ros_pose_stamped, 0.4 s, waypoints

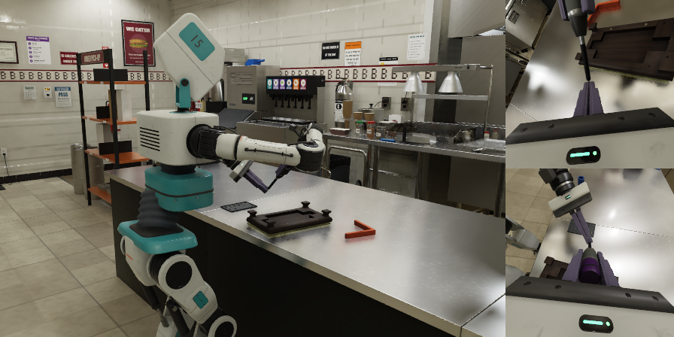R 490 -74 210, 0 70 -71, 100 3 3, 33. L 485 36 110, 57 -50 -66, -82 -41 -40, 2. Base. Camera -669 -1424 588, 58 79 -20, 80 -60 0
right_pose: {position: {x: 0.4901, y: -0.0741, z: 0.2098}, orientation: {x: -0.640, y: -0.667, z: -0.274, w: 0.264}}
right_gripper: {position: 0.0331}
left_pose: {position: {x: 0.4846, y: 0.0357, z: 0.1103}, orientation: {x: 0.729, y: -0.544, z: 0.414, w: 0.033}}
left_gripper: {position: 0.0015}
base: {forward: 0.0000, left: 0.0000, turn_left: 0.000}

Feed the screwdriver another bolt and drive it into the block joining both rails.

right_pose: {position: {x: 0.4890, y: -0.0770, z: 0.2117}, orientation: {x: -0.647, y: -0.659, z: -0.273, w: 0.269}}
right_gripper: {position: 0.0003}
left_pose: {position: {x: 0.4841, y: 0.0345, z: 0.1116}, orientation: {x: 0.728, y: -0.544, z: 0.416, w: 0.035}}
left_gripper: {position: 0.0000}
